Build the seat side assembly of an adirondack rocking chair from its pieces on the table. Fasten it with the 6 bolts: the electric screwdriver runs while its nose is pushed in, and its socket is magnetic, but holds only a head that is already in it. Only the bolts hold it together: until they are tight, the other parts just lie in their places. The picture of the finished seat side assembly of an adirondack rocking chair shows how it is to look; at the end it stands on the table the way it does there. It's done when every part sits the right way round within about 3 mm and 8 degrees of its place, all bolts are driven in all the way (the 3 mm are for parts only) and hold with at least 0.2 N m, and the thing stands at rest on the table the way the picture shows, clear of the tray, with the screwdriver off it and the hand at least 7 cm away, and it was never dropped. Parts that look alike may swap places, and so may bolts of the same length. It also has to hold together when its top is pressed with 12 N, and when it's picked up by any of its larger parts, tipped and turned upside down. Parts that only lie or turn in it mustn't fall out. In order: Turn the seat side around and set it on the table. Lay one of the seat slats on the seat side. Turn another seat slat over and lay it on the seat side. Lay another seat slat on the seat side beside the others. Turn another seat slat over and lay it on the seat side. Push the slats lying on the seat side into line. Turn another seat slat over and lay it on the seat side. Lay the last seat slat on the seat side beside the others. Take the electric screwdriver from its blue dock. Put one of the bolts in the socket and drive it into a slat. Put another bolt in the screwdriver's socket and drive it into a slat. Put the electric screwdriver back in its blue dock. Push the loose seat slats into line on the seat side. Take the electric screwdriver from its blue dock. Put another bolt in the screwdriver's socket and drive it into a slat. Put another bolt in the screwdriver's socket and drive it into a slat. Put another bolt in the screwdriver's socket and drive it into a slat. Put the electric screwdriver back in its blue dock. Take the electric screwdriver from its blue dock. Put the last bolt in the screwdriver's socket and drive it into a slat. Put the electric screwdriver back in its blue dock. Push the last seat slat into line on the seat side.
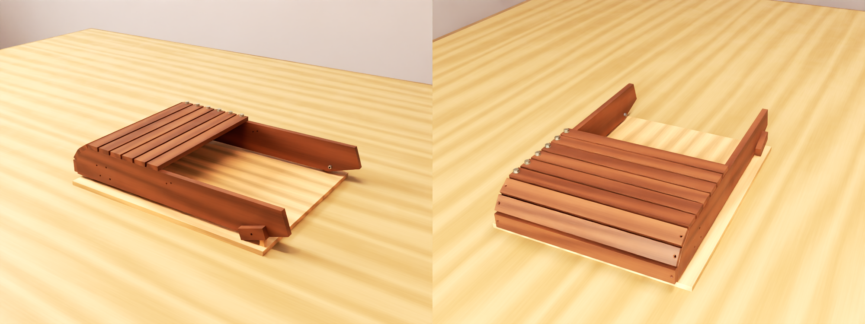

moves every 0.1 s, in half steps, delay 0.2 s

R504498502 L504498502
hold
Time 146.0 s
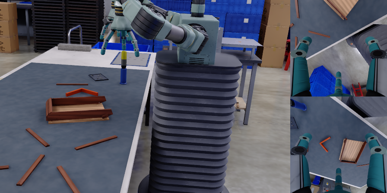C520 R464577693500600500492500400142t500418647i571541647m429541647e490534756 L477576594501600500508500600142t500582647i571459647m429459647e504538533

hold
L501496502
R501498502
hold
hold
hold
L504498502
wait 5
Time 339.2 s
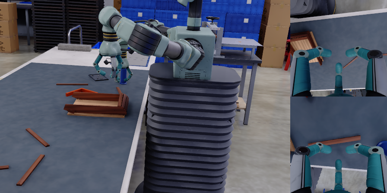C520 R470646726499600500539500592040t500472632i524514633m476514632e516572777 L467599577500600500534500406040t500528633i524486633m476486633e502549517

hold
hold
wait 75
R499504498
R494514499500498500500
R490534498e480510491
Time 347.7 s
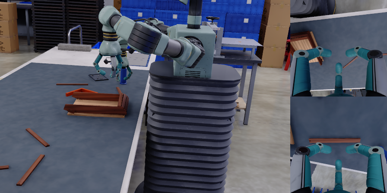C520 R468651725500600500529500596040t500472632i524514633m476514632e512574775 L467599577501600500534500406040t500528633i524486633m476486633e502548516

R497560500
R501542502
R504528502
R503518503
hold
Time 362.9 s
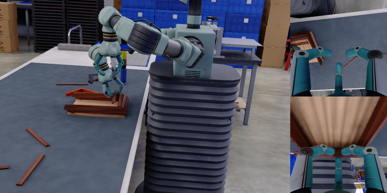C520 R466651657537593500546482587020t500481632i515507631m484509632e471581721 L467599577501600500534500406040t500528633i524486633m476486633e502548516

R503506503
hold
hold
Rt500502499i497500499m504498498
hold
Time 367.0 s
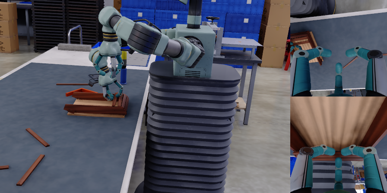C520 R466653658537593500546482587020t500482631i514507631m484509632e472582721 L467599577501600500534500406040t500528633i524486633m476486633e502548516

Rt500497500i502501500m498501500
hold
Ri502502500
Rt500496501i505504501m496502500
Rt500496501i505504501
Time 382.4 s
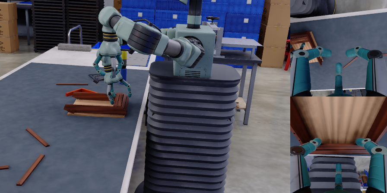C520 R472650653529596500548485586099t500442647i550529646m450529647e471580720 L467599577501600500534500406040t500528633i524486633m476486633e502548516

R503494503
R498488501
R494478502
R494468502
R497458503t500506500i495497500m504498500
R503454503498500504500
R507454505499500511500t500510500i491495500m508495500
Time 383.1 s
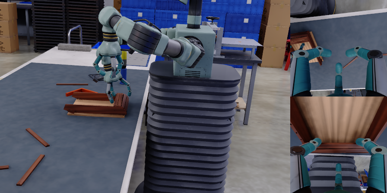C520 R471646653529596500548485586099t500442647i550529646m450529647e471577720 L467599577501600500534500406040t500528633i524486633m476486633e502548516

R518456506499500527500t500502500i495497500m505497500
R528460509500500541500t500510499i485491498m515491498
R532464508501500546500t500523495i471483492m529483492
R529472507500500541500t500535490i460477483m540477483
Rt500532488i467481480m534480481
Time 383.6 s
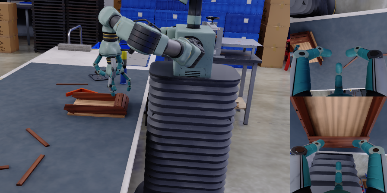C520 R472638654515599500550493586072t500454646i537521646m462522646e472570723 L467599577501600500534500406040t500528633i524486633m476486633e502548516

Rt500519489i480489480m520489481
Rt500486501i517510499m483510499
Rt500485498
Rt500487498
Rt500496497
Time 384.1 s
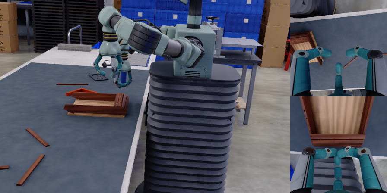C520 R475636654500600499550500586013t500480637i511505629m489506629e472567724 L467599577501600500534500406040t500528633i524486633m476486633e502548516

hold
Rt500499499
hold
hold
hold
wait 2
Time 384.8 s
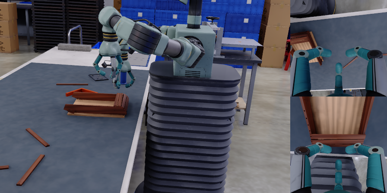C520 R475636654500600499550500586040t500472633i524514632m475514633e472567724 L467599577501600500534500406040t500528633i524486633m476486633e502548516

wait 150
R503494507 L500500497500506500500
R505490519 L497506490500516500500
R506480539 L487514477498534501500
R508470558 L477522462498554501500
R510454582 L464534449498576501500
R511440602501500502500 L454544437500596500500
R509432616 L448554429500608500500
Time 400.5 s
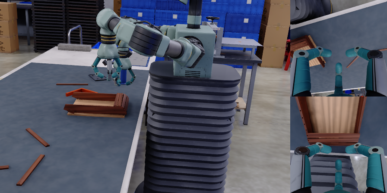C520 R475632662500600499550500586040t500472633i524514632m475514633e475564732 L464603572500600500511500401040t500528633i524486633m476486633e504550514

R510430621 L447558425498616501500
R511432622 L447560422498618501500
R513432624 L446560420498620501500e507516492
R514432625 L443560417500620503500
R514430625 L439562415500622503500
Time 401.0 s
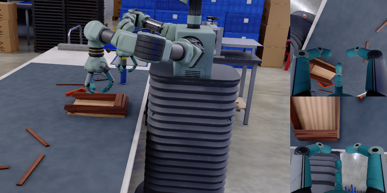C520 R477619685499600500550501586040t500472633i524514632m475514633e490555754 L453614557501600500439501421040t500528633i524486633m476486633e507555511

R511430625 L439560415500622503500
R508432625 L439560413498622501500
R506436619 L441558414498620501500
R503442606 L439554415498620501500
R502452586 L440552417500620503500
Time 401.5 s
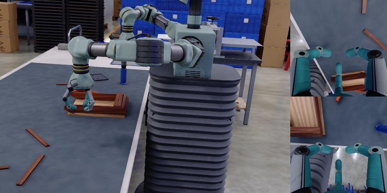C520 R478606709499600500550501586040t500472633i524514632m475514633e512550771 L441627540501600501400501490040t500528633i524486633m476486633e505559511

R504464562 L440552417500620503500
R503478539 L444552422500612503500
L452550428498600501500
R503494507 L462538443498582501500
L474526459498562501500
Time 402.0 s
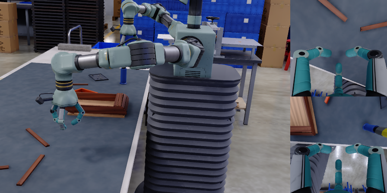C520 R478600722500600500550500586040t500472633i524514632m475514633e522549777 L430638524501600501422500563040t500528633i524486633m476486633e498563516

L485514476500540503500
hold
L499500496
hold
hold
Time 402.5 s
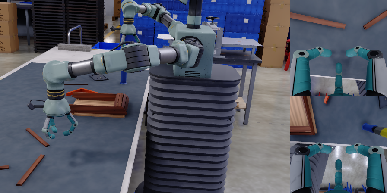C520 R478599722500600500550500586040t500472633i524514632m475514633e522549777 L426642519500600501443499582040t500528633i524486633m476486633e495565518

hold
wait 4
B499504497
B496515491
B492531481
B488545473
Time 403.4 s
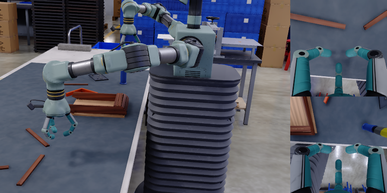C520 R479600722500600500551500586040t500472633i524514632m475514633e524549775 L425642519500600501444499583040t500528633i524486633m476486633e494565516

R503492485501500502500 B486555467
B485560464
B485559464
B486552468
B489540475
